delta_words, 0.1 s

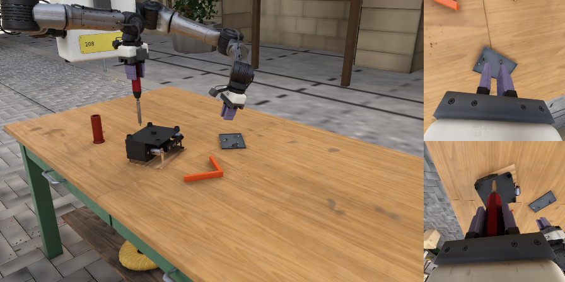R -270 297 1304, 0 100 1, 55 -1 84, 30. L 51 468 1353, -29 95 8, -40 -19 90, 15. Base. Camera 1363, -1 39 92, 100 2 0

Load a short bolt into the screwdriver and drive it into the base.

R down 3 tipaway 0 close 30 L right 35 down 43 away 5 tipnear 2 ccw 7 tipright 11 B500500500
